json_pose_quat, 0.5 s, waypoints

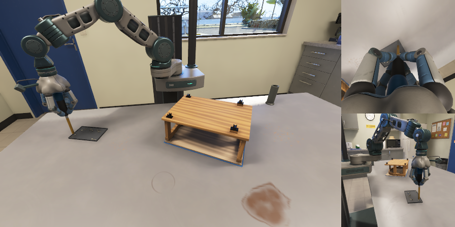R 384 -516 137, 1 -1 -100, -100 5 -1, 19, tips 0 -19 155, 19 0 155, 0 19 155, -19 0 155. Base. Camera 1024 -125 448, -86 10 -51, 14 99 -4
{"arm": {"position": [0.384, -0.516, 0.137], "rotation": [0.001, 0.688, -0.725, 0.006], "gripper": 0.019, "thumb": [0.000, -0.019, 0.155], "index": [0.019, 0.000, 0.155], "middle": [0.000, 0.019, 0.155], "ring": [-0.019, 0.000, 0.155]}, "base": [0.000, 0.000, 0.000]}

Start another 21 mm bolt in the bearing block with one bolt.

{"arm": {"position": [0.331, -0.455, 0.122], "rotation": [0.014, 0.646, -0.702, 0.299], "gripper": 0.004, "thumb": [0.000, 0.002, 0.143], "index": [-0.013, 0.000, 0.133], "middle": [0.000, -0.014, 0.132], "ring": [0.014, 0.000, 0.132]}}
